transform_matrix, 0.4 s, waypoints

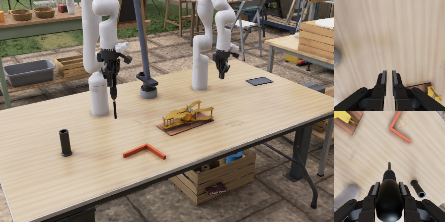R 388 -383 307, 1 1 -100, 63 -77 0, 34. L 300 295 171, 0 0 -100, 98 -17 0, 10. Camera 1775 -952 876, -77 47 -44, 52 85 -1
right matrix: 0.773 0.635 0.007 0.388 0.635 -0.773 0.006 -0.383 0.009 0.000 -1.000 0.307; gripper: 0.034
left matrix: 0.173 0.985 -0.005 0.300 0.985 -0.173 0.000 0.295 -0.001 -0.005 -1.000 0.171; gripper: 0.010

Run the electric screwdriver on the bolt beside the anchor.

right matrix: 0.619 0.785 0.007 0.404 0.785 -0.619 0.014 -0.236 0.015 -0.004 -1.000 0.301; gripper: 0.024
left matrix: 0.173 0.985 -0.004 0.300 0.985 -0.173 -0.001 0.295 -0.002 -0.004 -1.000 0.171
